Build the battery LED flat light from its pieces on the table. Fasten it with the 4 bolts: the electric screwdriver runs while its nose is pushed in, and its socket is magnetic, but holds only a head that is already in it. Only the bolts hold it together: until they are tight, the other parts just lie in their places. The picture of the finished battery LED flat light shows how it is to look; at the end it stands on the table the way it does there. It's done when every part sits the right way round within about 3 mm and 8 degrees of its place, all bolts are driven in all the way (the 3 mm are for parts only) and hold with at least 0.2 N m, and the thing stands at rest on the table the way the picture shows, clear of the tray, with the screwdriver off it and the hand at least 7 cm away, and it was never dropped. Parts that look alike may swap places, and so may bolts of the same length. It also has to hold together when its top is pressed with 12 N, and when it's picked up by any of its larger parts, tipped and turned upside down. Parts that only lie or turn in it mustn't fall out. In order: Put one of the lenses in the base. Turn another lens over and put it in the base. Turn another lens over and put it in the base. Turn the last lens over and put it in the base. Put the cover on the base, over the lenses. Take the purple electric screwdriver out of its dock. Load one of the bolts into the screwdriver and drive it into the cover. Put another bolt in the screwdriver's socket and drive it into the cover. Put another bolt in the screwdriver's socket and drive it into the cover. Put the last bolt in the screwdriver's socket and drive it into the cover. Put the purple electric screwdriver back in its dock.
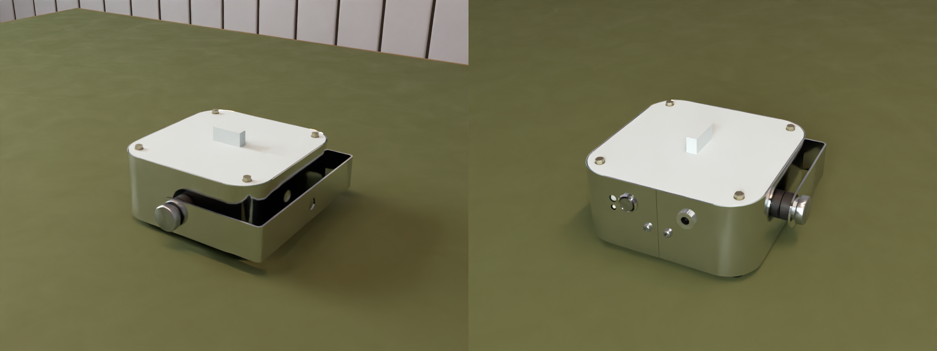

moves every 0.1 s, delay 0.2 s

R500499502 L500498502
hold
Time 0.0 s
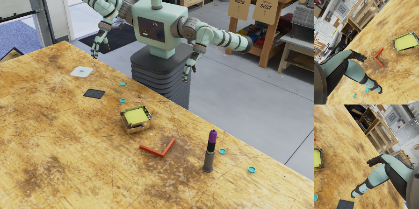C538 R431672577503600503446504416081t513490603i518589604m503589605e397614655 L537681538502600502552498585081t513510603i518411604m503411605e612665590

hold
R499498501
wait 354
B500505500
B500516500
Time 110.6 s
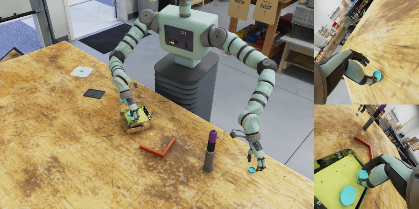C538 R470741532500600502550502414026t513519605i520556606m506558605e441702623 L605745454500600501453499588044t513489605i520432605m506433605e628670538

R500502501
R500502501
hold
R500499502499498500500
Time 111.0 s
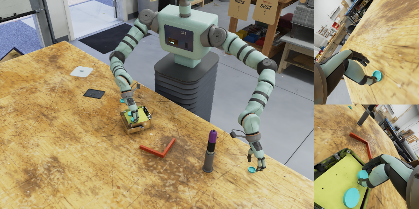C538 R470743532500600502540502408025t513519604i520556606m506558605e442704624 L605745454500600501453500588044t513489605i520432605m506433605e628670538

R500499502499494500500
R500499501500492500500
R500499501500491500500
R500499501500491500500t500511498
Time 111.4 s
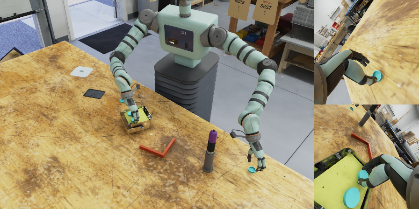C538 R470743532500600501544501410025t513519604i520556606m506558605e442704624 L605745454500600501453500588044t513489605i520432605m506433605e628671538

R499499501500491500500
R500499502500491500500
R500499502500491500500
R500499501
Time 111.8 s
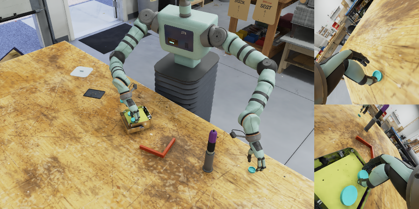C538 R470743532500600502556502417026t513519604i520556606m506558605e442702622 L605745454500600501453500588044t513489605i520432605m506433605e628671538

R500499501500502500500
R500499501500507500500
R500499501500509500500
R500500501499509500500t501511498
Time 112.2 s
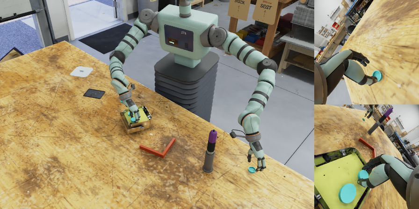C538 R470743532499600502561502421025t512519604i520556606m506558605e442702621 L605745454500600501453500588044t513489605i520432605m506433605e628671538

R500500502499509500500
R499499502500509500500
R499499501500508500500t502512498
hold
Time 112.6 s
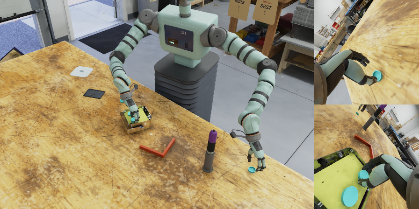C538 R470743532500600501550501413025t512519604i520556606m506558605e442703623 L605745454500600501453499588044t513489605i520432605m506433605e628671538

R500500501500498500500
R500500501500493500500t502511497
R500500501500492500500
R500500501500492500500
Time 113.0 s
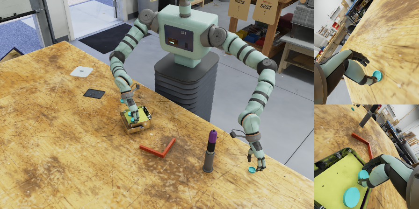C538 R470743532499600502545502411025t512519605i520556606m506558605e442703623 L605745454500600501453500588044t513489605i520432605m506433605e628671538

R500499501500492500500t500511498
R500499501500492500500m500496499
R500499501500492500500
hold
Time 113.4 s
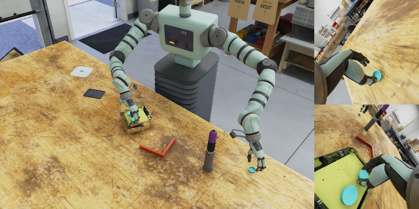C538 R470743532499600502555502417025t514519604i520556606m506557605e442702622 L605745454500600501453500588044t513489605i520432605m506433605e628671538

R500499501500500500500
R500498501500504500500
R500498502500505500500
R500498502499505500500t499512497
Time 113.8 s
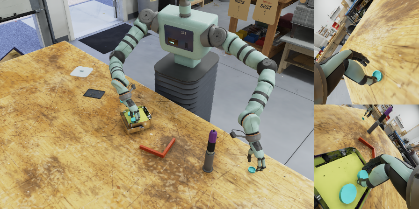C538 R470744532499600502560502420026t514518604i520555605m506557605e442702621 L605745454500600501453500588044t513489605i520432605m506433605e628671538

R500499501499505500500
R499499502500504500500
Rt500511498
R500499501t501511498
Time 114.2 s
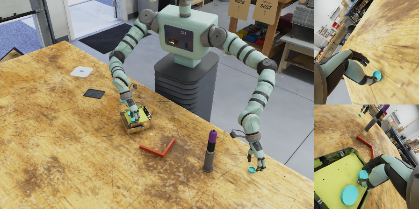C538 R470744532499600501554502416025t512519604i520555605m506558605e442702623 L605745454500600501453499588044t513489605i520432605m506433605e628671538

Rm500495498
hold
hold
Rm500495499
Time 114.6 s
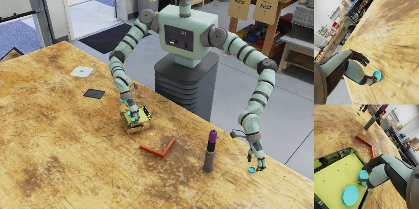C538 R470744532499600502552502415025t512519604i520556606m506558605e442703623 L605745454500600501453500588044t513489605i520432605m506433605e628671538

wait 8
Rt501505499i499498499m500498499
Rt500499500i500501500m500501500
hold
Rt500498500i500502500m500502500
Rt500498500i500502500m500502500
Rt500497500i500504500m500504500
Rt500494500i500508500m500507500
Rt500493500i500506500m499508500
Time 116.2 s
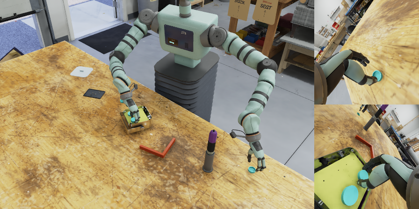C538 R470744532499600502552502415030t512517604i520558605m506560605e441702623 L605745454500600501453500588044t513489605i520432605m506433605e628671538

Rt501494500
Rt501500500m499506500
R500498501t500503500
R500495501
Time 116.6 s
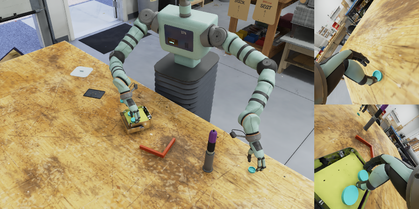C538 R470743532499600502552502415042t513510604i520565606m505564605e441703623 L605745455500600501453500588044t513489605i520432605m506433605e628671538

R500489501t500502500
R499482502m500502501
R500479502m500498500
R501478502m500496500
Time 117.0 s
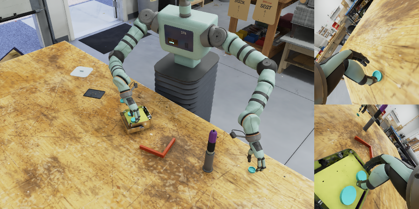C538 R470741532499600502552502415041t513513604i520565606m505569605e441702623 L605745454500600501453499588044t513489605i520432605m506433605e628671538

R501483502
R501489501
R500493501
hold
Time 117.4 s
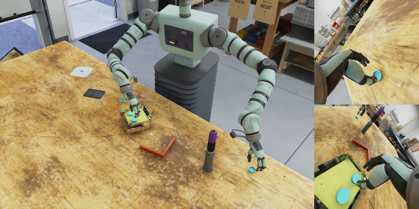C538 R471733533499600502552502415039t513514604i520565606m505566605e439698622 L605745454500600501453500588044t513489605i520432605m506433605e628670538

hold
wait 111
L500499502
L500502503
L500507505
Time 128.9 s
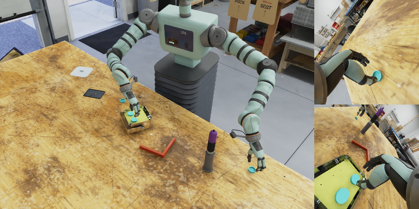C538 R471732533499600502552502415039t513514604i520565606m505565605e438698622 L605745454500600501453500588044t513489605i520432605m506433605e628670538

L501512507
L501514508500500499500
L500513506
L500510503
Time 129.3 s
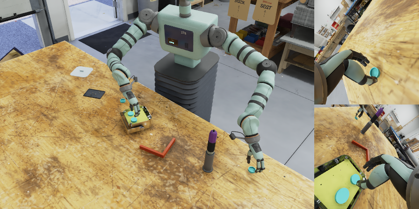C538 R471732533499600502552502415039t513514604i520565606m505565605e438698622 L606750456500600501453500588044t513489605i520432605m506433605e628672539

L501506502
L500502501
L500500501
hold
